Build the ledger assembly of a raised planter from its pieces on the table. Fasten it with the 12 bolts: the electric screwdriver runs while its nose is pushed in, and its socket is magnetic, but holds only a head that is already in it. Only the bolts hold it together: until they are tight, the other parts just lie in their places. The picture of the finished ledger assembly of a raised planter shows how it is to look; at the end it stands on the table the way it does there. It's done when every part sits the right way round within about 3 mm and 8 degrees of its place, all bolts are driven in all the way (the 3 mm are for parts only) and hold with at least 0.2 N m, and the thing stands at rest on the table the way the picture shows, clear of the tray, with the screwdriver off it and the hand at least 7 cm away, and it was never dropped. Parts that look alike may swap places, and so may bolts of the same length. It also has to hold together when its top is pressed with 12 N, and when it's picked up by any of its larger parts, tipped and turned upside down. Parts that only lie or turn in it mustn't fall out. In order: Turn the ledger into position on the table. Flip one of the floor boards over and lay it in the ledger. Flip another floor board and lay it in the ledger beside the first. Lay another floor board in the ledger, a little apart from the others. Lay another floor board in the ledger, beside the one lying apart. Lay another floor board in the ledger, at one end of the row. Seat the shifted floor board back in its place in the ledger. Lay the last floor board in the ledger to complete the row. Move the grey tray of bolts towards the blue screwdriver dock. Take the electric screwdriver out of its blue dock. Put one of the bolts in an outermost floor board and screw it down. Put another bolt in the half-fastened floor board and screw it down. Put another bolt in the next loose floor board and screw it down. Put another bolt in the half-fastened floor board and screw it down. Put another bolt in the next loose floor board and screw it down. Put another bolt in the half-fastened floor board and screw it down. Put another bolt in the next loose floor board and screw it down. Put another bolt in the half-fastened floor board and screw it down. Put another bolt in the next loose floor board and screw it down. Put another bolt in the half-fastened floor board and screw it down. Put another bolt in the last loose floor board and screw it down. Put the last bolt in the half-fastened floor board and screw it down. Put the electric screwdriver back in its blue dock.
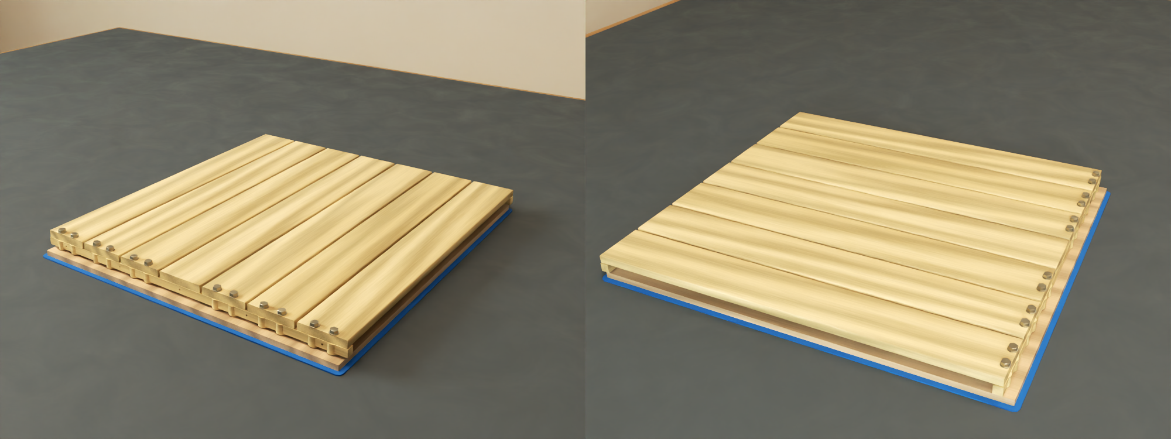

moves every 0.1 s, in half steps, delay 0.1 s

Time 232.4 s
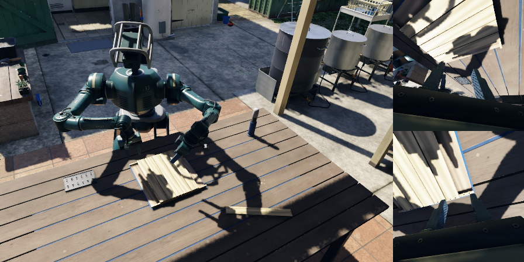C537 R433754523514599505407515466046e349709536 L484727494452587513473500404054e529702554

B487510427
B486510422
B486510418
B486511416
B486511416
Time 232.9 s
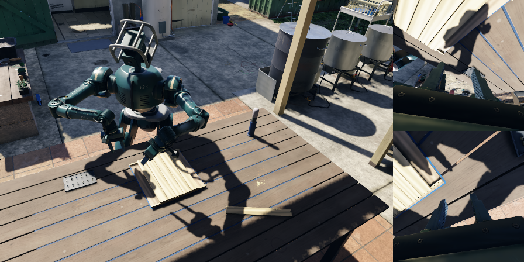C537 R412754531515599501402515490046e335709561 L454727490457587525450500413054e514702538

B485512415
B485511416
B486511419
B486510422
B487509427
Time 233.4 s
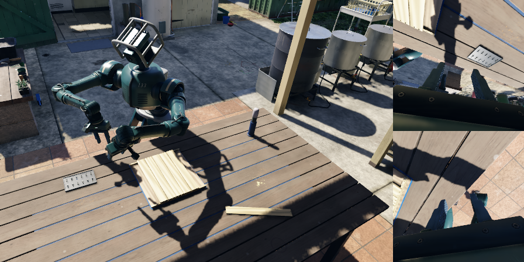C537 R390754546515599497403515519046e326709598 L418727495467587536427500432054e490702523

B488509432
B489508439
B490507447
B492506454
B494505462
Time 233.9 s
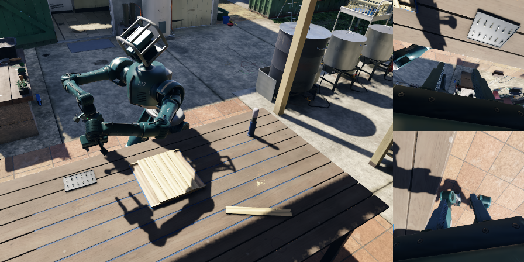C537 R377754563514599493410515542046e327709628 L392727506476587543413500451054e468702517

B495503473
B497502483
B499501493
hold
hold
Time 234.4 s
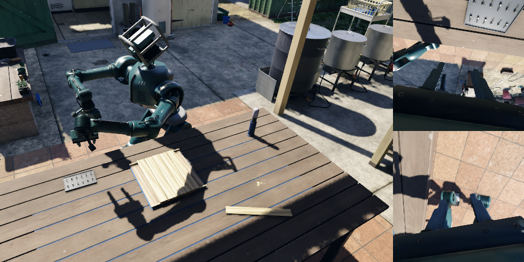C537 R373754570513599492414515550046e329709639 L383727512480587545409500459054e460702515

hold
hold
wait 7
L509500502502500501500
L523500504504498501500
L544502507506496502500
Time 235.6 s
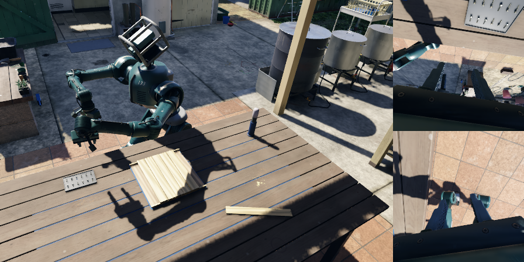C537 R373754570513599492414515549046e329709639 L385728512479586546409500459054e463703515

L560502510509496502504
L577504512513494503500
L589502511515490505500
L597504507513488503500
L598506506511486502500
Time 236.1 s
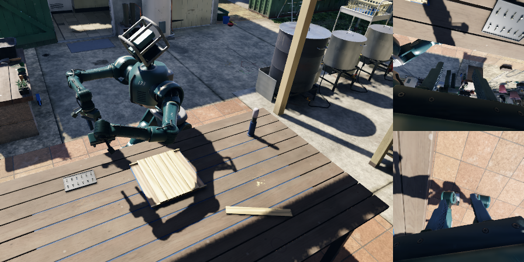C537 R373754569513599492414515549046e329709639 L405728515473581552412501452058e486708514

L598510503511482499500
L598512500510480498500
L599512496508478497500
L596514493507478495504
L596514490504476493500
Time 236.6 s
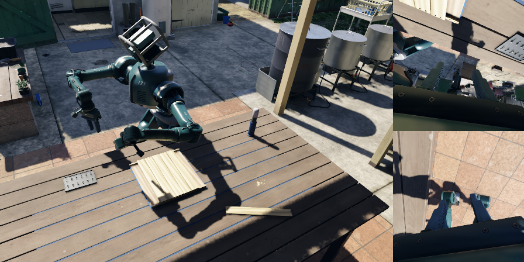C537 R373754569513599492414515549046e329709639 L428731515465577553421506438058e508709520

L597516486504476490500
L598516485502474489500
L599518480499474486500
L599520477497474482500
L599522475496474480500
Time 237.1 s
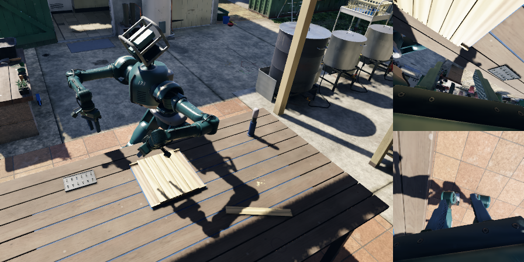C537 R373754570513599492414515549046e329709639 L454735511461580545439513422062e529705533

L599522472496476478500e539494544
L597522471496476478500
L595524466494478476500
L598524463491478474504e522492530
L599526462490480472500
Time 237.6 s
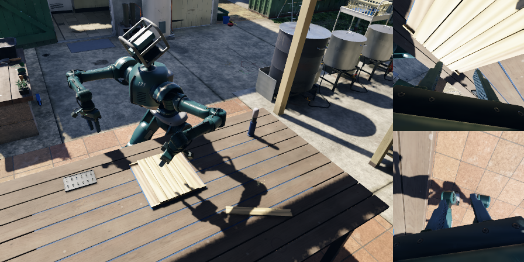C537 R373754570513599492414515550046e329710639 L479741503469589533460519410062e539702545

L597526462491480471500
L598526461489482470500
L598526458489484470500
L597526455488486468500
L593528454488486468500
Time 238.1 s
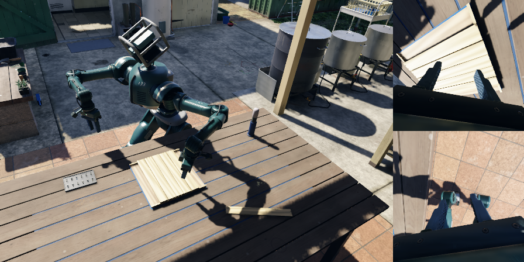C537 R373754570513599492414515549046e329710639 L507748491491598520483518403066e542700549

L592528452488488468500e497502492
L593528451489490467500
L588528447488492468500
L590530446489494467500
L588528444488496468500
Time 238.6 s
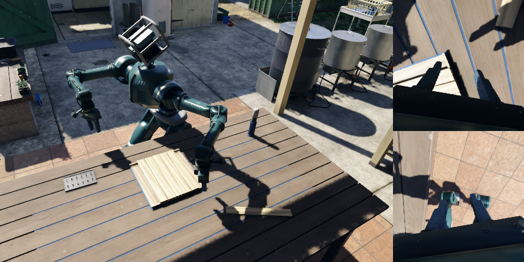C537 R373754570513599492414515550046e329709639 L531756478518598511496511401066e540700545

L585528444488498468500
L587528443488498468500
L582528442489500470500
L574524448490502475500
L562522453491502479500
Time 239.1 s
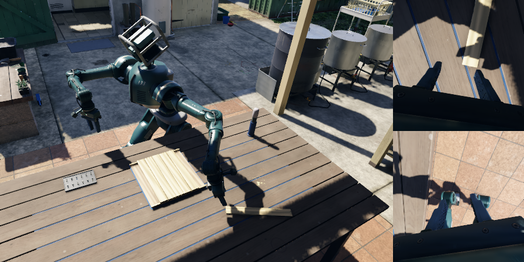C537 R373754569513599492414515550046e329709639 L552762466541591503499504400066e535702539

L544516464493502483500
L528512474495502488500
L513504488
L504502495
hold
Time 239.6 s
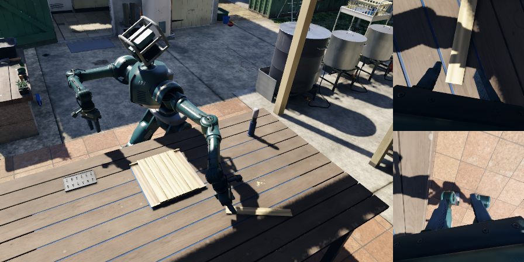C537 R373754570513599492414515550046e329709639 L561765459550586499499500400066e529706534

hold
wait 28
L500506500
L503514500500498500500
L504522501
L506528502
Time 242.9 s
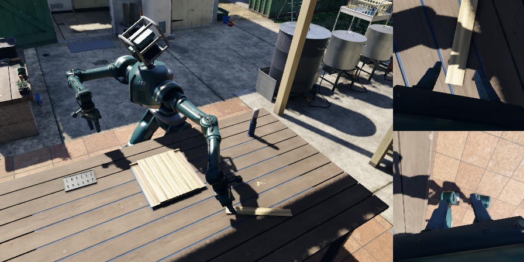C537 R373754569513599492414515550046e329709639 L561767459550586499500500400066e529707533

L506526502500498500500
L504520501
hold
L500504500
hold
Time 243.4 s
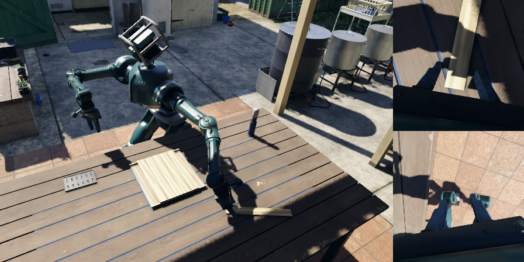C537 R373754569513599492414515550046e329709639 L562771460550586500501500400066e528708532

L500500500
hold
L500502500
L500506500
L502508501
L502508501
L500508500
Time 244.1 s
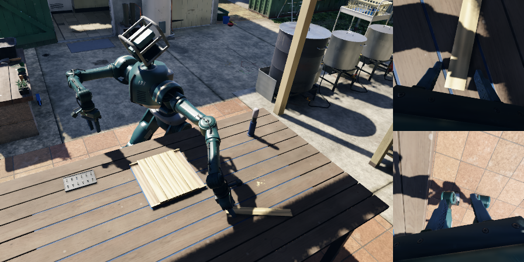C537 R373754569513599492414515550046e329709639 L562773460550586500500499400066e528708532

L498510499
L500500500
hold
hold
hold
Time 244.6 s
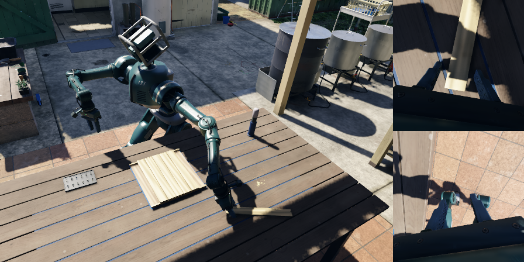C537 R373754569513599492414515550046e329709639 L562773460550586500500500400066e528708532

hold
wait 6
L500500500500500500487
hold
L498500499
hold
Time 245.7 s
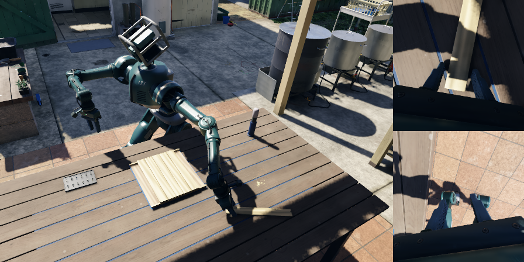C537 R373754569513599492414515550046e329709639 L562773460550586500500500400053e528708532

hold
L500500500500500497487
hold
L500500500500500500500
hold
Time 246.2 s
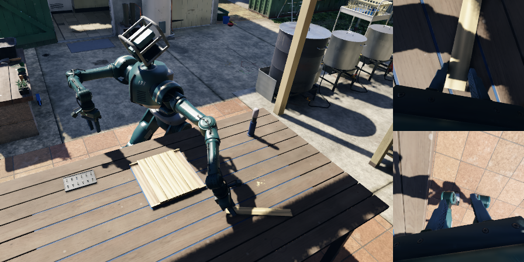C537 R373754569513599492414515550046e329709639 L562773460551586500500499400040e528708532

hold
L500500500500500500488
hold
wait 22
L500496500
L500492500
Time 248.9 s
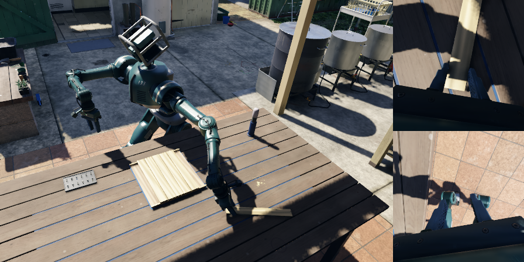C537 R373754570513599492414515550046e329709639 L562773460551586500500499400039e528708532

L502482501
L502468501
L496454502
L487444502499502502500
L472444508497504503500
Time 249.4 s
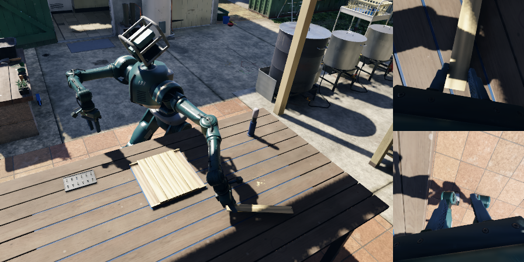C537 R373754569513599492414515550046e329709639 L562767460551586500500499400039e529706534

L456448514496508505500
L435458520495510506500
L417466526494514510500
L406472529494516510500
L403478532495516512500
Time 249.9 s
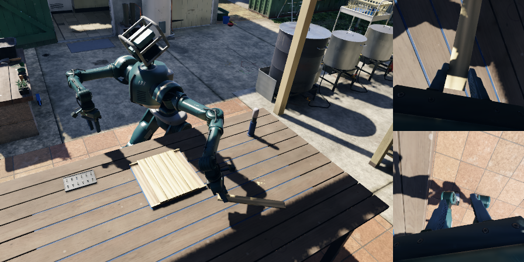C537 R373754569513599492414515550046e329709639 L546754465545589490491494401039e538699544

L400482533497516513500
L402484531497514513500
L400486530497516513500
L397488530499516513500e502510501
L399488531501516514500
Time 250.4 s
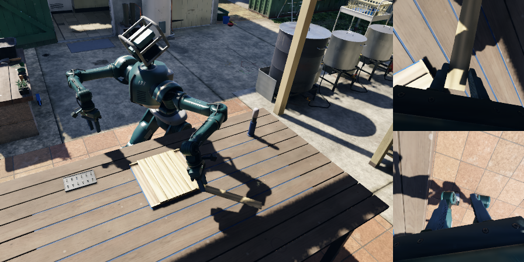C537 R373754569513599492414515550046e329709639 L523749472535592482479489403039e541697547

L397490533502516513500
L399492534504516511500
L399494534504518511500
L399494534504518511500
L397496533504518511500
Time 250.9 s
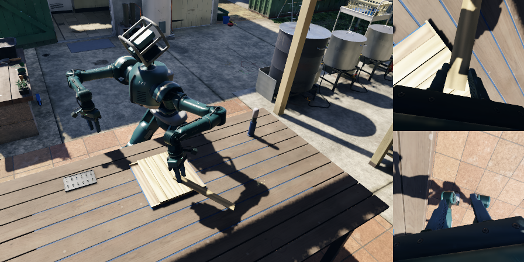C537 R373754569513599492414515550046e329709639 L494746482520596479465487407039e538700543

L396498534505516510500
L398502536508516509500
L400502535509518508500
L402504534509518508500
L402504534508516507500e447518454
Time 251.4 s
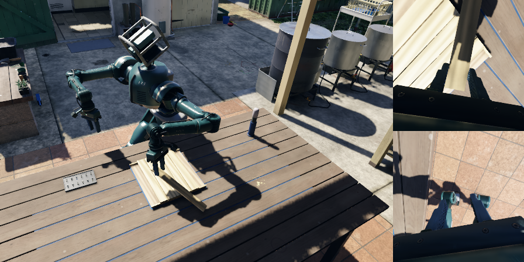C537 R373754569513599492414515550046e329709639 L468746491509598483452489413039e527706532

L400506535508516507500
L399508537509518505500
L399512537512518505500e428522458
L399512537512518505500
L403514538512516505500
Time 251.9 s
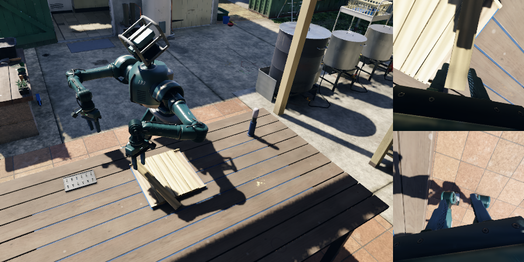C537 R373754569513599492414515550046e329708639 L442748500503599490440494420039e509711521

L413516536511514502500e427518471
L424512529510514504500
L441508523506512502500
L460504516506508502500
L478506510
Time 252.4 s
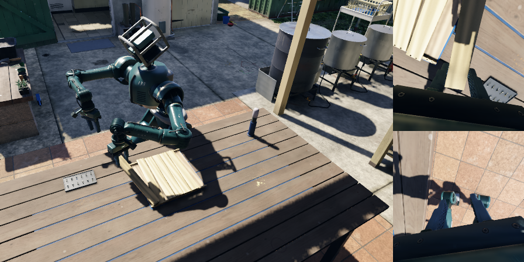C537 R373754569513599492414515550046e329709639 L422751508501600498430499428039e494715515

hold
hold
hold
hold
hold
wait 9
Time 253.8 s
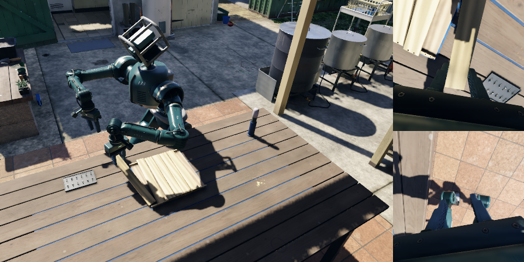C537 R373754569513599492414515550046e329709639 L420752509500600499430500429039e493715515

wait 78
L500498500
L498494499
L497486500
L499480502
L500476500497500497500
L501472498494500495500
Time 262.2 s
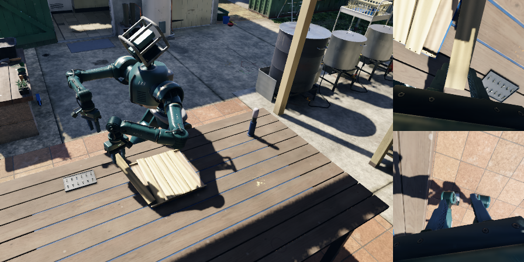C537 R373754569513599492414515550046e329709639 L420749509500600499430500429039e492715515

L501470496489500488500e481474494
L504470495483500483500e476464495
L504472495480504480500e476462495
L505476497480510480500e477462496
L504482495482520481500e486464498
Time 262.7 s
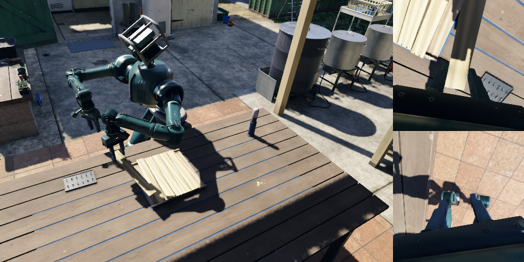C537 R373754570513599492414515550046e329708639 L421742508513598486429499430039e487708514

Re500504500 L502484494485530487500e496462502
L501492496490542494500e512460505
Re500512500 L498498496497550497500
L497494497500556500500
L496498499500558500500
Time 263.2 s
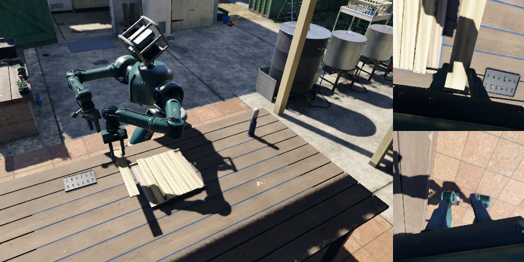C537 R373753569513599492414515550046e329710639 L421739506512595472409500459039e487699514

L496504499500560500500
L496500499500560500500
L497500500500560500500
L494500500498560499500
L494500500498560499500
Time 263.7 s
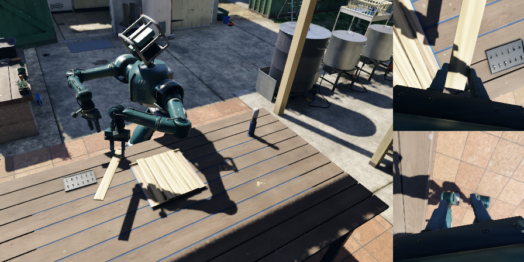C537 R373754570513599492414515549046e329709639 L420739506496595470401500512039e495699516

L496500502500560500500
L496498502500558500500
L496500502500560500500
L496500502500560500500
L497500503500560500500
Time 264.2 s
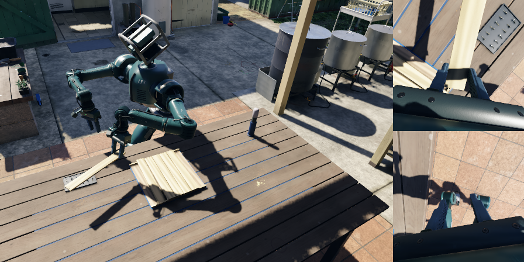C537 R373754569513599492414515550046e329709639 L418739507480595477425500566039e503701518

L497498503499554502500
L497500503499548502500
L499500502500534500500
L499500502500524500500
L499498502500514500500
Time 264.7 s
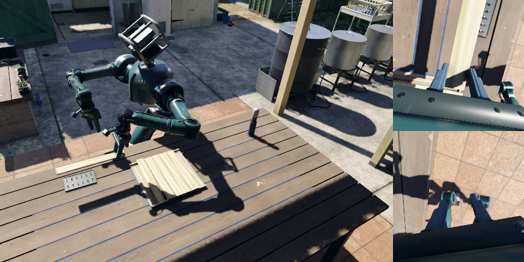C537 R373754569513599492414515550046e329709639 L418739507473595486453500588039e506702519

hold
L500500500
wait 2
B500500502
B499499510
B498497523
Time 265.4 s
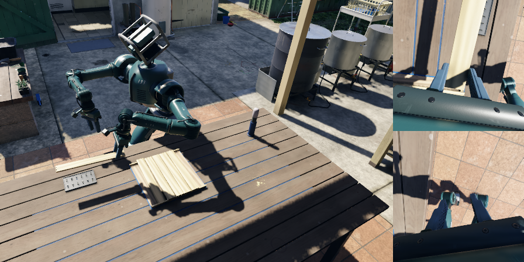C537 R373754569513599492414515549046e329709639 L418739507472595487457500590039e506702519

B497495539
B496494553
B495492564
B494491570
B494491574
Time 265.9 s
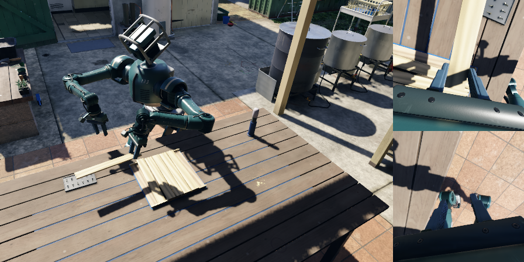C537 R388754560514599495406515531046e331709619 L444739509475595481440500580039e528702538

B494491577
B494491573
B495492567
B495493558
B496494546
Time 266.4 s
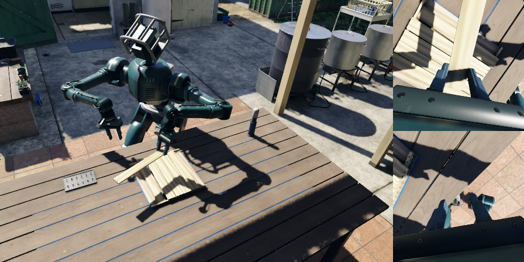C537 R409754553515599499401515507046e339709596 L477739517481595476422500562039e551702567

B497496532
B499498518
B501500509
B502501514
B503502528
